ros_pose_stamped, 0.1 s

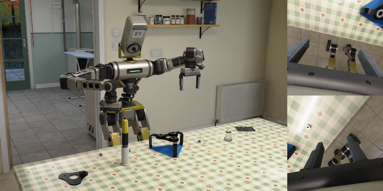R 435 -318 154, -1 1 -100, -65 -76 0, 52. L 478 178 313, 0 0 -100, 0 -100 0, 110. Base. Camera 2004 -1005 703, -85 48 -23, 49 87 0
right_pose: {position: {x: 0.4347, y: -0.3184, z: 0.1535}, orientation: {x: -0.939, y: 0.345, z: 0.004, w: 0.002}}
right_gripper: {position: 0.0523}
left_pose: {position: {x: 0.4778, y: 0.1778, z: 0.3126}, orientation: {x: -1.000, y: 0.000, z: -0.001, w: 0.001}}
left_gripper: {position: 0.1100}
base: {forward: 0.0000, left: 0.0000, turn_left: 0.000}

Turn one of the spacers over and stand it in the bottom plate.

right_pose: {position: {x: 0.4582, y: -0.3545, z: 0.1255}, orientation: {x: -0.912, y: 0.410, z: 0.000, w: 0.000}}
right_gripper: {position: 0.0463}
left_pose: {position: {x: 0.4779, y: 0.1778, z: 0.3126}, orientation: {x: -1.000, y: 0.000, z: 0.000, w: 0.001}}
